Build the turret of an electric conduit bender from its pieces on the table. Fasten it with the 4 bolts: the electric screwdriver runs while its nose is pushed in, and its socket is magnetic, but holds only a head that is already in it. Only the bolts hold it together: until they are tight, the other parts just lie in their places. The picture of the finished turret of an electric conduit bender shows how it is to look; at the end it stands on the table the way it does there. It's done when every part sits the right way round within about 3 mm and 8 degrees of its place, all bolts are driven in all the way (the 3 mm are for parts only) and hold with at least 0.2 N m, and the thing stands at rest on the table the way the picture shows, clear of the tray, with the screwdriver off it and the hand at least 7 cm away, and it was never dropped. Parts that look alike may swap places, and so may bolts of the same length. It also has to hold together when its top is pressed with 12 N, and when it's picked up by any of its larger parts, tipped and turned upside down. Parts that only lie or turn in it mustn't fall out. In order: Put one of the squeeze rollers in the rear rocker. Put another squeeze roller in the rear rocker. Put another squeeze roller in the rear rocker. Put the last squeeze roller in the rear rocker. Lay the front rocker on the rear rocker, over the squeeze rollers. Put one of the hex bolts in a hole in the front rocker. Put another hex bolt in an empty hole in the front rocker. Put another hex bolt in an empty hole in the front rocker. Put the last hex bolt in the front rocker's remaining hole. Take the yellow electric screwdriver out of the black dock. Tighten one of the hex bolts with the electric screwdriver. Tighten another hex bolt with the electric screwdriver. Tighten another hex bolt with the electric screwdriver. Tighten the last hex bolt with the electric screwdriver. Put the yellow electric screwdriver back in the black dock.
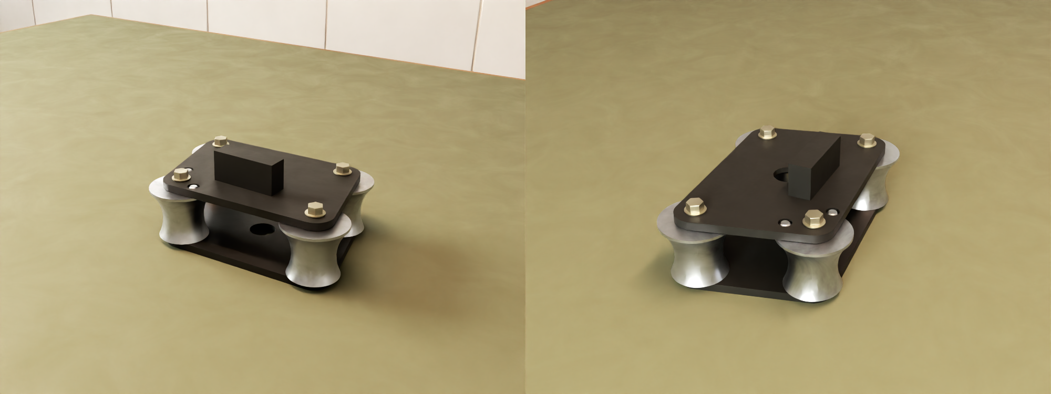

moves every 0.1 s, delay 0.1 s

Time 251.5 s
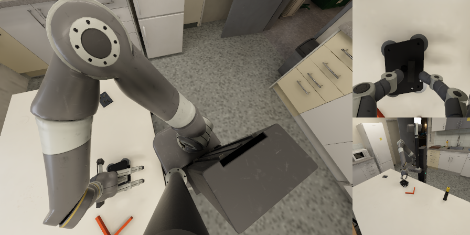C568 R428668236495599516599504511030t500473676i530625656m500526678r470625657e468539298 E470568

R496471509500506500500
R492466517500512499500
R486474529500520499500
R481487540501526499500
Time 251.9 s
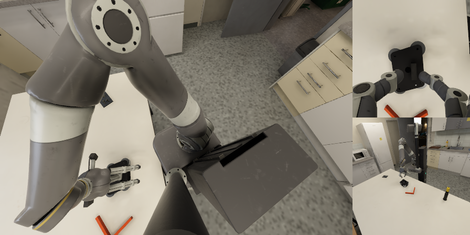C568 R425655242497599516600503497030t500473676i530625656m500526678r470625657e476534300 E470568

R478496545501529499500
R477500546501530499500
R478501546501530499500
R478501545501530499500
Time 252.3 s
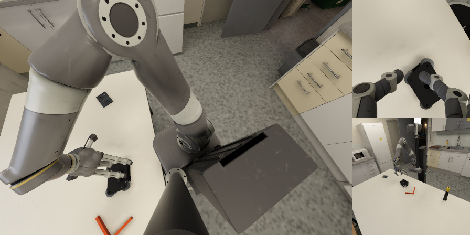C568 R416653262506599516589502454030t500473676i530625656m500526678r470625657e480534304 E470568

R479500546501530500500
R479500546501530500500
R480500545500530499500
R479501546500530499500
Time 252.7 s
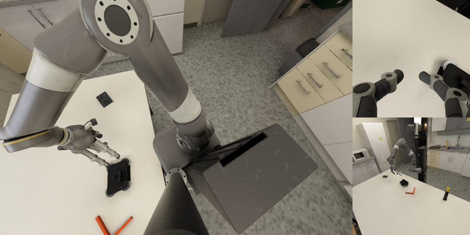C568 R408653282514598511558501419030t500473676i530625656m500526678r470625657e478536310 E470568

R479501546501530500500
R479500546501530500500
R479500546500529500500
R479501547500529499500e490517519
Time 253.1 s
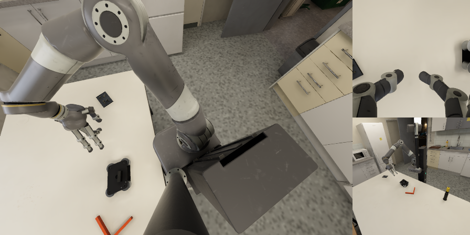C568 R399653302519598503515501401030t500473676i530625656m500526678r470625657e474541317 E470568

R480501547500530499500
R480501546500530500500
R479501545500529500500
R479501545500529500500
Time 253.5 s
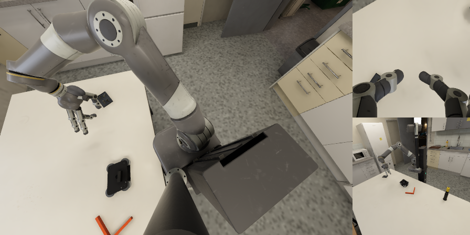C568 R390654322519598494469500405030t500473676i530625656m500526678r470625657e470549324 E470568

R479501545500530500500
R480500545500530500500
R481501545500529501500
R481502546500529501500
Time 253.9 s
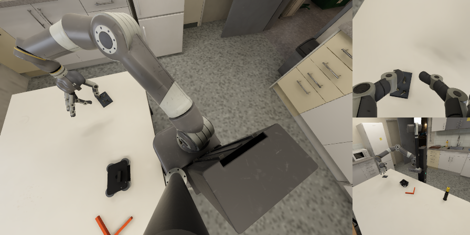C568 R380654341515598485429500430030t500473676i530625656m500526678r470625657e463558331 E470568

R482504544499528501500
R483507540499526501500
R486513531500520500500
R490519521501514500500
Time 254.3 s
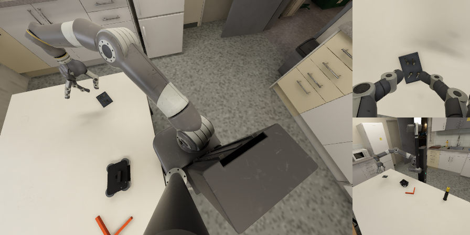C568 R372656360507598479406499465030t500473676i530625656m500526678r470625657e457570336 E470568

R494524512501508501500
R497524507500504501500
R499519503
R499514500
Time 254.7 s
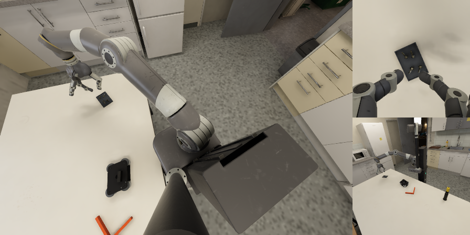C568 R370666365504597478403499476030t500473676i530625656m500526678r470625657e454579339 E470568

R500507499
hold
hold
R500499500
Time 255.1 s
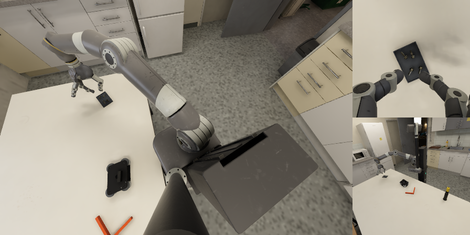C568 R370669365504598479403499475030t500473676i530625656m500526678r470625657e454580340 E470568

hold
Rt500495502m500504502
Rt500482505m500521505
Rt500460506m500538504
Rt500446501m500554499
Rt500450495
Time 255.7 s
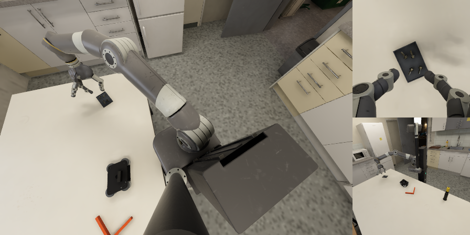C568 R370669365504598479403499475064t500457681i530625656m500544683r470625657e454580340 E470568

Rt500469494m500529495
Rt500485495
Rt500493497
hold
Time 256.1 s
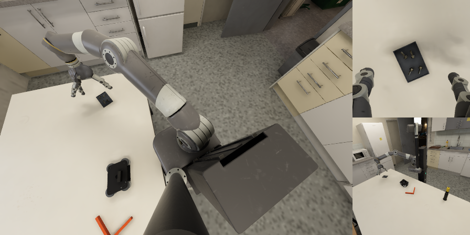C568 R370669365504598479403499475152t500411677i530625656m500589679r470625657e454580340 E470568

Rt500497499
hold
hold
hold
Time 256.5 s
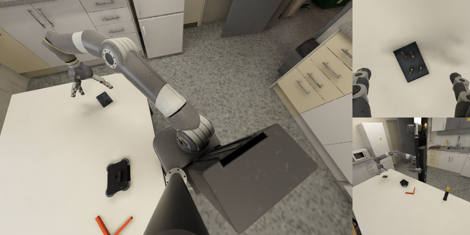C568 R370669365504598479403499475152t500407676i530625656m500590679r470625657e454580340 E470568

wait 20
R500499500t500506500m500494499
R500494500t500512500m500488499
R501489500t500512500
R504483498501502500500t500510500m500489500e508488501
R509484495501504500500t500508500m500488500
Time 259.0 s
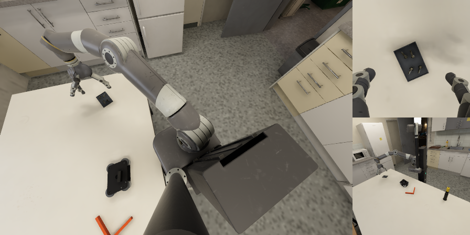C568 R370667365504598479403498475139t500417676i530625656m500579678r470625657e454579339 E470568

R518496491502507501500t500507499m500488500
R523510488503511501500t500506499m500488500
R521520489504515501500t500507499m500488500
R512524494504516500500t500507500m500488500
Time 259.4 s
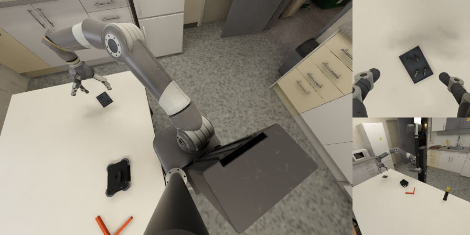C568 R376665361501598482401498486116t500426676i530625656m500566678r470625657e463568340 E470568

R496523504504514500500t500508500m500488500
R483520512503512500500t500509500m500488499
R479518513503510500500t500510500m500488494
R481516512503508500500t500510500m500488489
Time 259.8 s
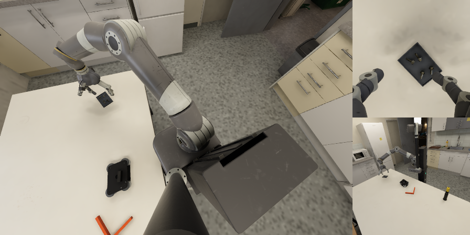C568 R375675362497599488400498508094t500434676i530625656m500551678r470625657e462568340 E470568

R486515509502505500500t500510500m500487484
R491516507501503501500t500510500m500489488
R495515503t500510499m500489493
R498513501501501500500t500512492m500490498
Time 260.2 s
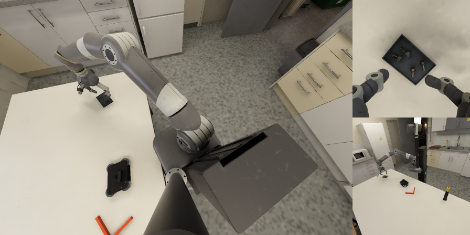C568 R369683366497599490402499518066t500445676i530625656m500534662r470625657e456577340 E470568

R499510500t500512487m500488499
R500507500t500512484m500495500
Rt500512488m500495500
Rt500509493m500497500
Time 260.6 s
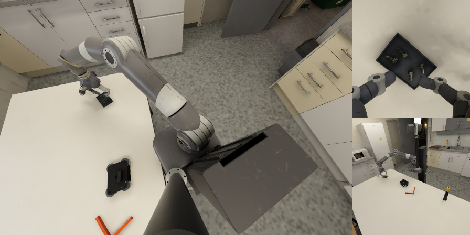C568 R368687367497600491402499518038t500460664i530625656m500522660r470625657e455580340 E470568

Rt500507498
Rt500505500
Rt500505501
Rt500506501
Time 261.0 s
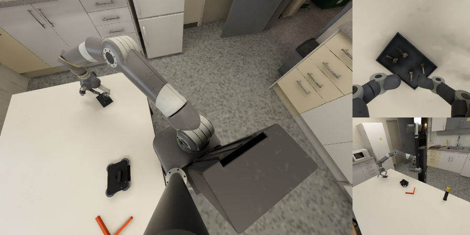C568 R368687367497600491402498518026t500470657i530625656m500519660r470625657e455579340 E470568

Rt500505500
Rt500505500
Rt500501499i500499501m500498499
Rt500502499i500495504m500495498r500496503
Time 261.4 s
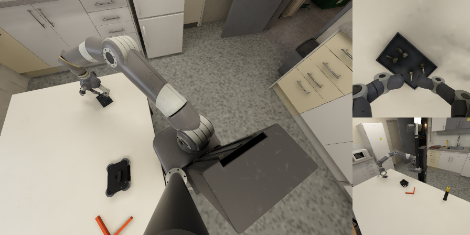C568 R368687367497600491402498518020t500476658i530625656m500519660r470625657e455579340 E470568

Rt500503498i500493506m500492497r500493506
Rt500504498i500493506r500493506
Rt500502501i500503497m500504502r500503497
hold
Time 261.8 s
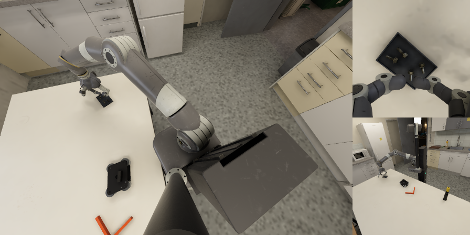C568 R368687367497600491402498518010t500479656i530619662m500512657r470619662e455579340 E470568

hold
R500501500i500503498
R500504500
R500508500
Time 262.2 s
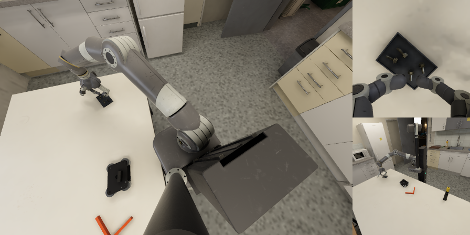C568 R368688367497600491402498518016t500479658i530625656m500519660r470624657e455579340 E470568

R500510500500501501500
R500510500
R500508500500500500500
R500507500
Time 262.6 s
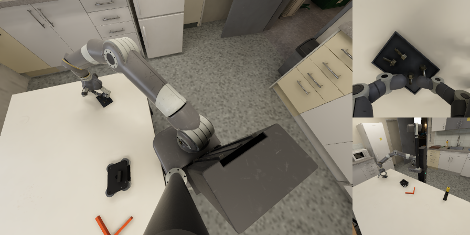C568 R368692367496600491402498519016t500479658i530625657m500519660r470624657e454581341 E470568

hold
R500501500
hold
hold
hold
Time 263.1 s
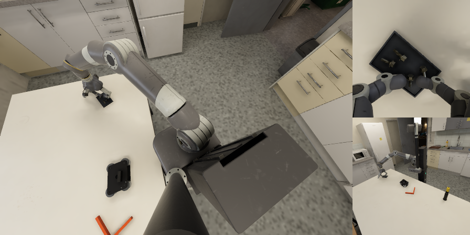C568 R368693367496600491402498519016t500479658i530625657m500519660r470624657e454582341 E470568

Rt500505500m500495500
hold
Rt500505500m500495500
Rt500504500m500495500
Rt500499500m500499500
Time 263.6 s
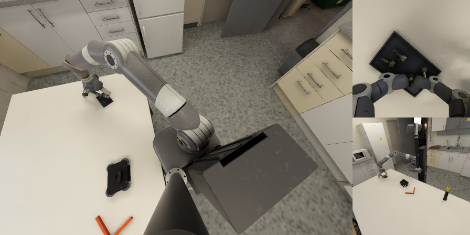C568 R368693367496600491402498519008t500483658i530625657m500515660r470624657e454582341 E470568

Rt500500499i500499501m500497498r500499502
Rt500502497i500495504m500495496r500496504
Rt500502498i500493506m500496497r500493506
Rt500504499i500493506m500495498r500493506
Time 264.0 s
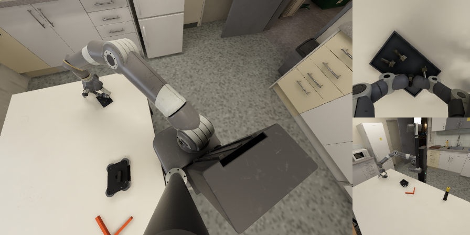C568 R368693367496600491402498519007t500483658i530623658m500513660r470624658e454582341 E470568

Rt500504498i500492506m500494497r500492506
Ri500492506m500493497r500492506
Rt500505497i500493505m500492496r500492506
Ri500492505r500492505
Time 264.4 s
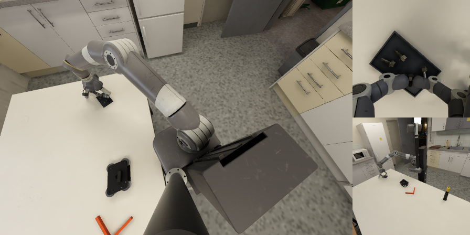C568 R368693367496600491402498519007t500483658i530613666m500513660r470614665e454582341 E470568

Ri500493505r500492505
Ri500493504r500492505
Rr500492505
Ri500499500r500492505
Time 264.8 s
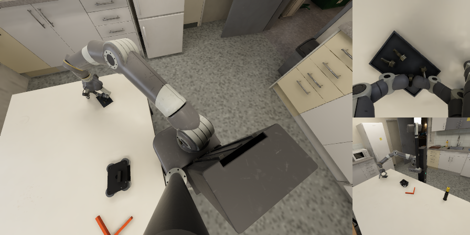C568 R368693367496600492402497519007t500483658i530606672m500513660r470609669e454582341 E470568

Ri500497501r500492505
Ri500496502
Ri500495503
Ri500495502r500494503
hold
Ri500497501r500494503
Ri500496502r500492504
hold
Rr500492505
Rr500491504
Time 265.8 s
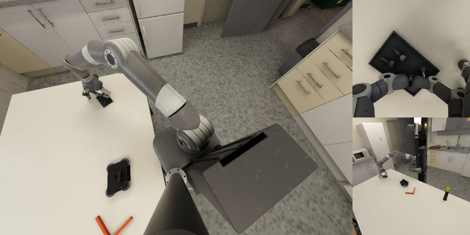C568 R368693367495600492402496519007t500483658i530597675m500513660r470605671e454582341 E470568

Rr500492504
R502502499r500493503
Rr500491504
hold
Rr500492504
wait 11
Rm500492497
hold
hold
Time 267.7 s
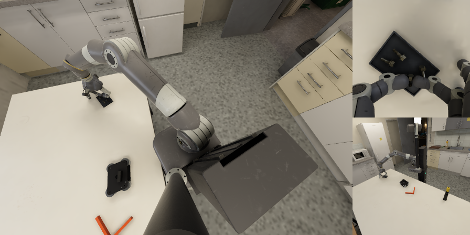C568 R368693367495600492402496519007t500483658i530597676m500513660r470602672e455581341 E470568

hold
hold
Rm500492496
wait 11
Rm500492495
hold
Rt500505498
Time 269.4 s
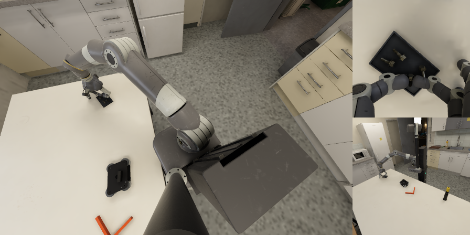C568 R368693367495600492402496519007t500483658i530597676m500513661r470602672e455581341 E470568

hold
hold
Rt500505497
hold
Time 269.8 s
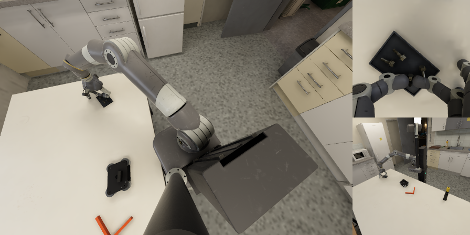C568 R368693367495600492402496519007t500483658i530597676m500513660r470602672e455581341 E470568

R502497500
R502487500m500493496
R503474495497498499500r500494503
R504462489494494500500
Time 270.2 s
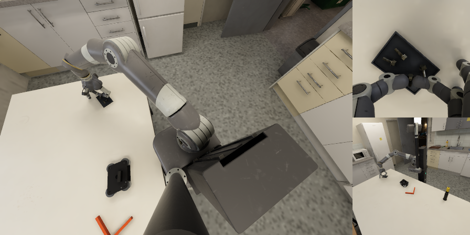C568 R368690367496600492402497519007t500483658i530595676m500513660r470597675e455580340 E470568

R509464478490487500500
R514475466485480500500
R517486460481476499500
R517491458480475497500
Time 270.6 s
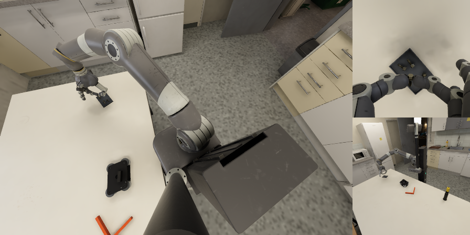C568 R372676357498597477400498500007t500483658i530595676m500513660r470595676e460574341 E470568

R517494456480476495500
R516495455480476493500e484525499
R517495454481475491500
R518495452483476490500
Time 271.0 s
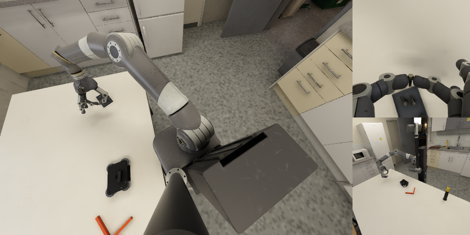C568 R381672337517586452407498464007t500483658i530595676m500513660r470595676e457579343 E470568

R518494450485477489500
R518493450486479488500
R518494449488481488500
R519495449490482489500
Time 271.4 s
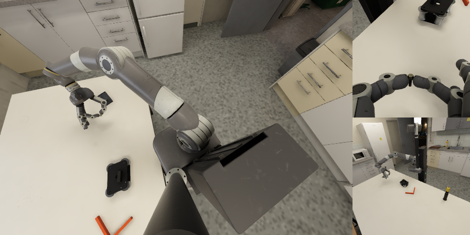C568 R390668315546569445424499435007t500483658i530595676m500513660r470595676e448586335 E470568

R519494449492484490500
R519494450494486491500
R520494449495488492500
R520493449496491493500e493497485
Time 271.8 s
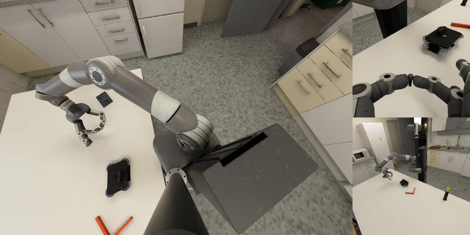C568 R399665294568555451442500419007t500483658i530595676m500513660r470595676e441587326 E470568

R520493451496492494500
R520493452497493494500
R519493452497494495500
R518494454498494496500
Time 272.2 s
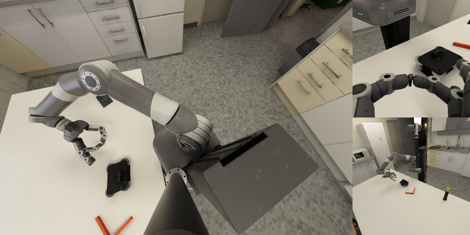C568 R408661272579545459453500411007t500483658i530595676m500513660r470595676e438585318 E470568

R515501462498495496500
R511509470498496497500
R508516480499498498500
R505520489499499499500
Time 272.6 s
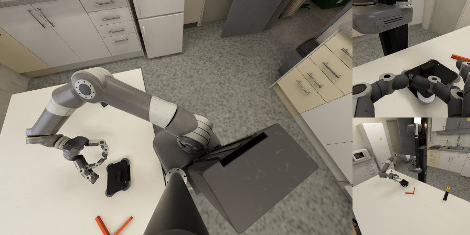C568 R415661255585540464461500408007t500483658i530595676m500513660r470595676e435586311 E470568

R503519495
R501516498
R500510499
hold
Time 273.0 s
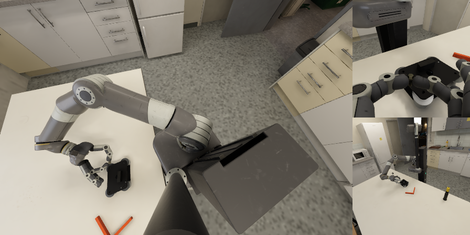C568 R417669251586538465462500407007t500483658i530595676m500513660r470595676e433591309 E470568

hold
R500500501
hold
hold
hold
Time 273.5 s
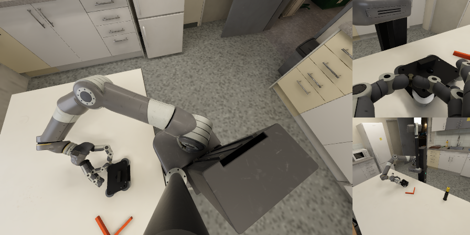C568 R416671251585538465462500407007t500483658i530595676m500513660r470595676e432592310 E470568

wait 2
Rm500493497
hold
R499501496500500499500
R497503490500500498500
R495504487500500498500m500493496
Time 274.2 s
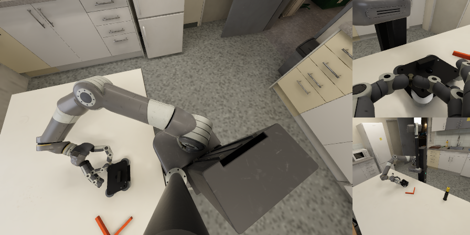C568 R416671250586538465462500408007t500483658i530595676m500513661r470595676e432592309 E470568

R494504486499500498500
R496504488499500498500
R497505492
R499505496
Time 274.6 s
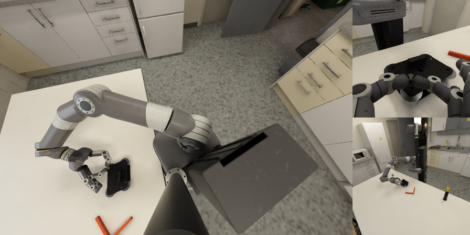C568 R414673245587535465462500407007t500483658i530595676m500513660r470595676e429597304 E470568

R500505499
R500504500
hold
hold
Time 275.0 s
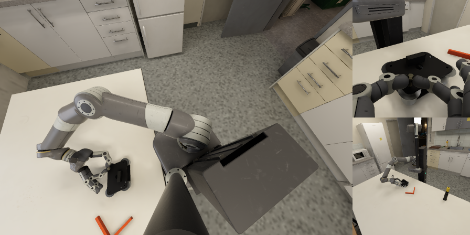C568 R414675244587535465462500407007t500483658i530595676m500513660r470595676e429599303 E470568

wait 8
R500501500
R500503500
R500503500
hold
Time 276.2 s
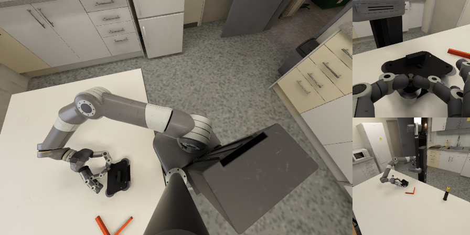C568 R414676244587535465462500407007t500483658i530595676m500513660r470595676e428600303 E470568

hold
hold
hold
R501500500
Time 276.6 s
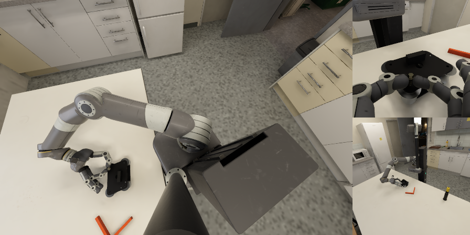C568 R413676244587535465462500407007t500483658i530595676m500513660r470595676e428600303 E470568

hold
R500500500
hold
R500501500
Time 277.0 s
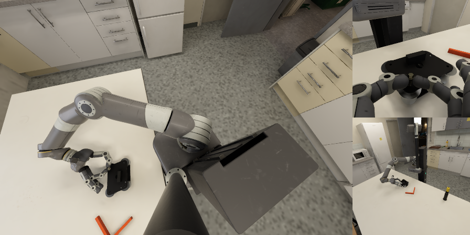C568 R414676244587535465462500407007t500483658i530595676m500513660r470595676e428600303 E470568

hold
hold
hold
hold
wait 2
